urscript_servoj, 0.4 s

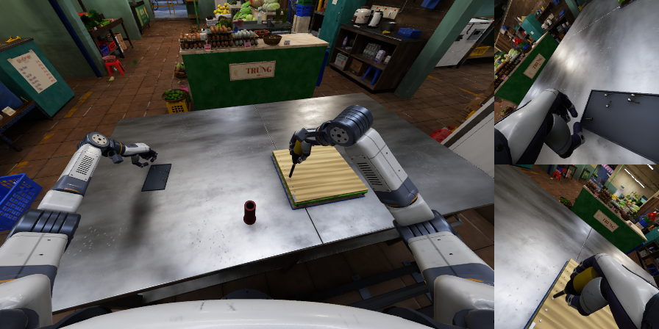R joints 42 38 -29 118 45 -92 31, 543 -176 189, 1 7 -100, 96 26 3, 27, tips 16 24 124, 24 65 125, 6 67 125, -10 43 56, -22 42 51. L joints 45 43 -22 50 79 -67 -58, 652 456 26, 5 -4 -100, -79 62 -6, 3, tips 17 -34 106, 18 -60 108, 6 -43 74, -10 -41 66, -22 -39 59. Torso joints 649. Base. Head 0 48. Camera 130 0 599, 67 0 -74, 0 -100 0
servoj([0.7338, 0.6579, -0.5139, 2.0622, 0.7825, -1.6109, 0.5374]) # right
rq_move(183) # right
set_thumb([0.016, 0.024, 0.124]) # right
set_index([0.024, 0.065, 0.125]) # right
set_middle([0.006, 0.067, 0.125]) # right
set_ring([-0.010, 0.043, 0.056]) # right
set_little([-0.022, 0.042, 0.051]) # right
servoj([0.7798, 0.7521, -0.3895, 0.8649, 1.3870, -1.1685, -1.0167]) # left
rq_move(248) # left
set_thumb([0.017, -0.034, 0.106]) # left
set_index([0.018, -0.060, 0.108]) # left
set_middle([0.006, -0.043, 0.074]) # left
set_ring([-0.010, -0.041, 0.066]) # left
set_little([-0.022, -0.039, 0.059]) # left
set_torso([0.649])
set_base([0.000, 0.000, 0.0000])
set_head([0.0005, 0.8367])

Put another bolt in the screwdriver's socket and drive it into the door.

servoj([0.7610, 0.6364, -0.5273, 2.0188, 0.8017, -1.5958, 0.4921]) # right
rq_move(224) # right
set_thumb([0.018, 0.053, 0.114]) # right
set_index([0.022, 0.052, 0.121]) # right
set_middle([0.006, 0.053, 0.119]) # right
set_ring([-0.010, 0.044, 0.056]) # right
set_little([-0.021, 0.041, 0.052]) # right
servoj([0.7109, 0.7991, -0.3628, 0.9463, 1.3968, -1.1493, -0.9615]) # left
set_thumb([0.017, -0.034, 0.107]) # left
set_index([0.018, -0.059, 0.108]) # left
set_base([-0.002, 0.013, -0.0332])
